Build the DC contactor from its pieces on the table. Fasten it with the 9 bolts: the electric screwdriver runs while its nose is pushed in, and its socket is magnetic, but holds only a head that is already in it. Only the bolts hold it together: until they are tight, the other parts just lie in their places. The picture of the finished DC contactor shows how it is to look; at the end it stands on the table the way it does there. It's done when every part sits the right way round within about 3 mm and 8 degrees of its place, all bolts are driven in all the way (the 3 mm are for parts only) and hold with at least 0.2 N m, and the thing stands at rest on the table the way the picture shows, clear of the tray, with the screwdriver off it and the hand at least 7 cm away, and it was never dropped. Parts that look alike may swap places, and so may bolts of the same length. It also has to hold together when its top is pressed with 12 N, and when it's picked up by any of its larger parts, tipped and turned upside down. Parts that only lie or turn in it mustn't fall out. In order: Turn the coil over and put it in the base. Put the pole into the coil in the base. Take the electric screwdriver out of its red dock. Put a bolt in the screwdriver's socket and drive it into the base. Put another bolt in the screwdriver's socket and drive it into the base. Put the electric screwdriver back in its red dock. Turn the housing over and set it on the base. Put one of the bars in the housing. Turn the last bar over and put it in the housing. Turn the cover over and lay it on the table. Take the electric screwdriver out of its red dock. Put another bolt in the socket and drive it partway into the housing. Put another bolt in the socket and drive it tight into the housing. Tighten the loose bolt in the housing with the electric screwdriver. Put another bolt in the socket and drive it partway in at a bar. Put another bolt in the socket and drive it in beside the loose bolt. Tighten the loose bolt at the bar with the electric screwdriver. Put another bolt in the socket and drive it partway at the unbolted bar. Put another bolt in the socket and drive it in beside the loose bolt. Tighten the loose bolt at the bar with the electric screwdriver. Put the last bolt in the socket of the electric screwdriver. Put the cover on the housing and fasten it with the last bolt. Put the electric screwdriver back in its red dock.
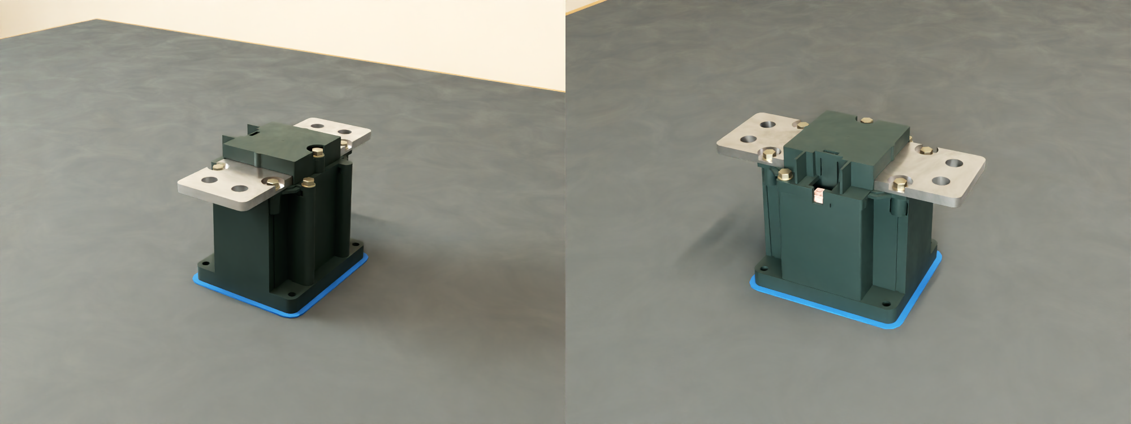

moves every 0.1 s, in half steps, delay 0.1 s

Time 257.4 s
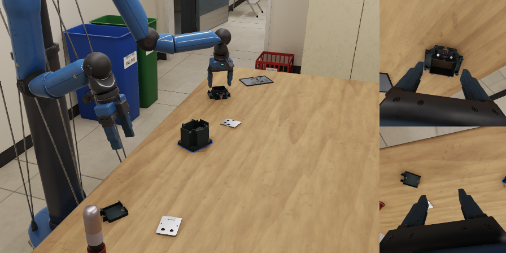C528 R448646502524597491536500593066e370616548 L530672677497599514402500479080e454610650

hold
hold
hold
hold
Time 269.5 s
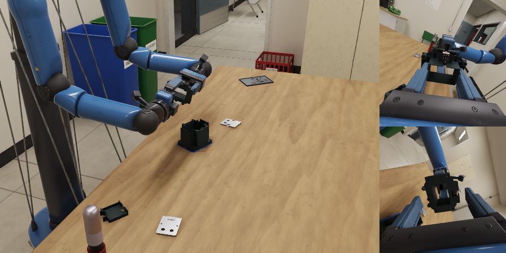C528 R484635567535500594524403491092e390616538 L488636576464500407410475535058e432616641

R501500502
hold
hold
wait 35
R504500505
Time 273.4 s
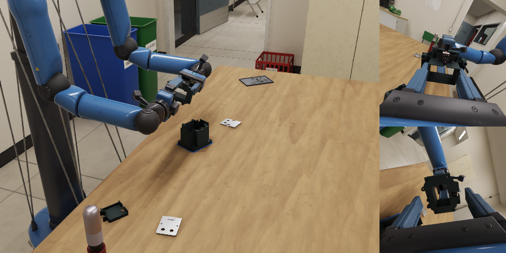C528 R485635568535500594524403491092e390616538 L488636576464500407410475534058e432616641

R507500510502500501500
R509498514
R509498514
R508500512
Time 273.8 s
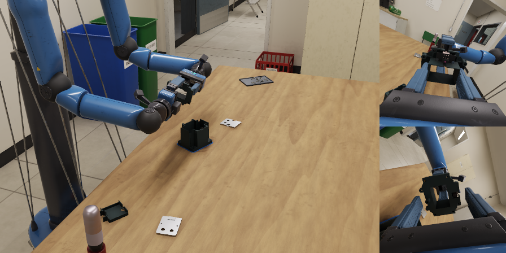C528 R486635570535499594525404490092e391616538 L488636576464500407410475534058e432616641

R505500509
hold
hold
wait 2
R498500501500500500460
